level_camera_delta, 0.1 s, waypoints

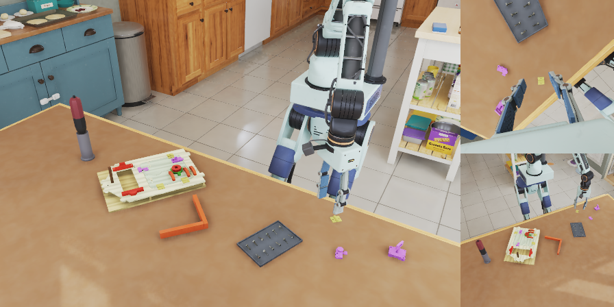R 269 682 835, 0 100 1, -41 0 91, 60. Base. Camera 773, 0 54 84, 100 0 0

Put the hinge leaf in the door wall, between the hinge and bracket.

R500502502501502495500 B500500500
